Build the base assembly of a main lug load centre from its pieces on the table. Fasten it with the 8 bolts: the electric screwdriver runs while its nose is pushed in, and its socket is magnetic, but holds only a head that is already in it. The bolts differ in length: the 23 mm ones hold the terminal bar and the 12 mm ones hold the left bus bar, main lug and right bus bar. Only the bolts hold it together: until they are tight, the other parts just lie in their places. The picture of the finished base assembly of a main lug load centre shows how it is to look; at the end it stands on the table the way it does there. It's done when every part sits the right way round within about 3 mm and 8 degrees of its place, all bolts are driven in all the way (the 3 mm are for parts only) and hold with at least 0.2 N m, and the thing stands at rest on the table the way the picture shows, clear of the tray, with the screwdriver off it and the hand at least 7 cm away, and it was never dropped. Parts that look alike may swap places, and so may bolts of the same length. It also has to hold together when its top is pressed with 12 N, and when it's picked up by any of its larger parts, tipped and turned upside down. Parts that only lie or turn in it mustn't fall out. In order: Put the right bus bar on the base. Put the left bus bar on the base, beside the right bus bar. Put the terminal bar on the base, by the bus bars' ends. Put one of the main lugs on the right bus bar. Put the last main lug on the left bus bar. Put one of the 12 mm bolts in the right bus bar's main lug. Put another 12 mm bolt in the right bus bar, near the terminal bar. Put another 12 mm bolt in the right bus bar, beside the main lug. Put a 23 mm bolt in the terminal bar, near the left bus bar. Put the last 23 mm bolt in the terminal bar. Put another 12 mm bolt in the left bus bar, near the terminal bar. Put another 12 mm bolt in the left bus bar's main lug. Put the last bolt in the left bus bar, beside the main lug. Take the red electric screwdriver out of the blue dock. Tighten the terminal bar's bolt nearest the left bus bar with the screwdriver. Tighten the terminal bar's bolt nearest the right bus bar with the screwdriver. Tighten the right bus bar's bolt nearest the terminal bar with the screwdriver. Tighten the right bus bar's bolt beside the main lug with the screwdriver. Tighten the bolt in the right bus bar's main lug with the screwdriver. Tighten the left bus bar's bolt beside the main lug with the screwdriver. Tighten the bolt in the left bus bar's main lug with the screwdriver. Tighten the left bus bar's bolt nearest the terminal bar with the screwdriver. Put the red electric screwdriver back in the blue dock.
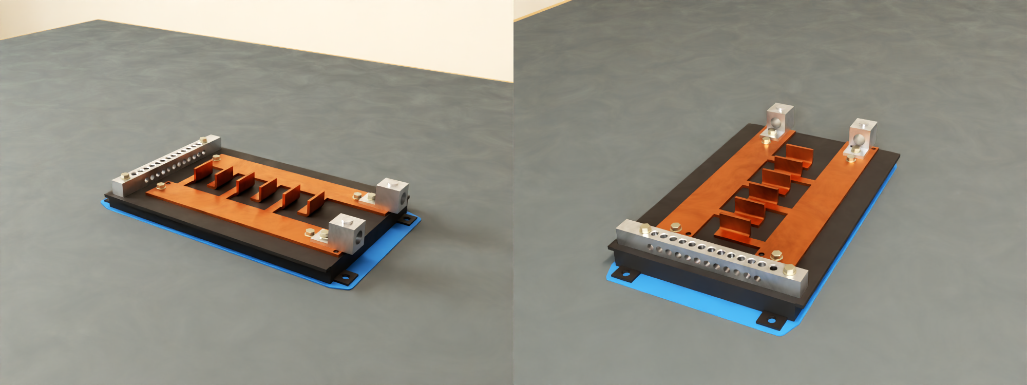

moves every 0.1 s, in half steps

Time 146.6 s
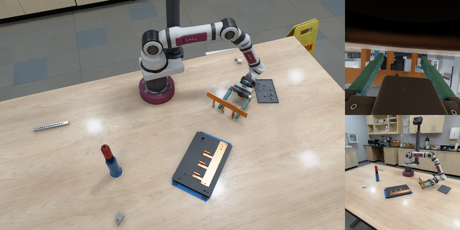C554 R559740426443536426579499438079

R505496505
R512494511
R517488523
R525482531
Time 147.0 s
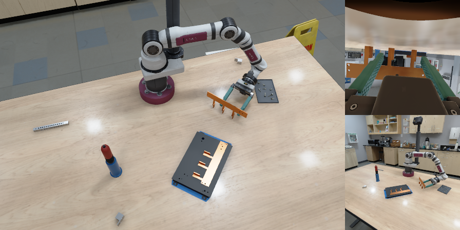C554 R561738429443536426579499438079

R530478536501500496500
R529474534501504490500
R522472528501512482500
R512472517502520469492
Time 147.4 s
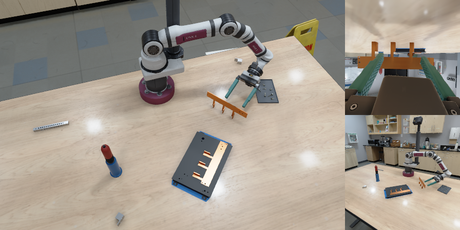C554 R567732436443542430575491434079

R501468504503528455500
R493468494505536446488
R488474489506544444500
R485478486508550444495
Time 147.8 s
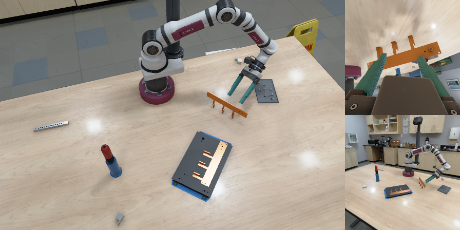C554 R566726435447567447545469416062

R485480486508552444500
R485480486509556449495
R485484486512560453500
R485486486513562456495
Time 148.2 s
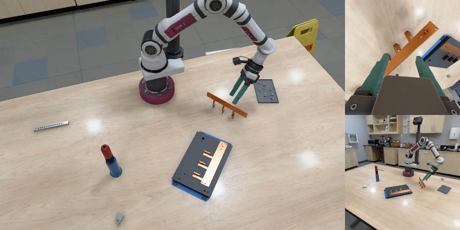C554 R563723432459586470500467405057

R485488486516564461500
R487492486519566464495
R487496484520566468500
R487500486523566473495
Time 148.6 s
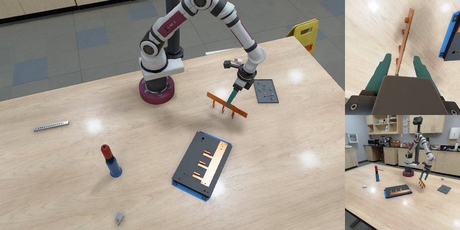C554 R559721428480598502443490419042

R485502488527568476500
R485504488530568481495
R485506488531566483500
R485508488534566486495
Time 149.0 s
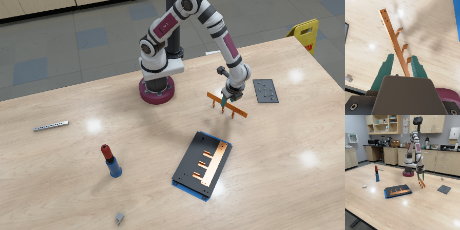C554 R555722426503596529411516458032

R485510488540566489500
R486514488543564494496
R484518490544560497500
R484522490548558498495
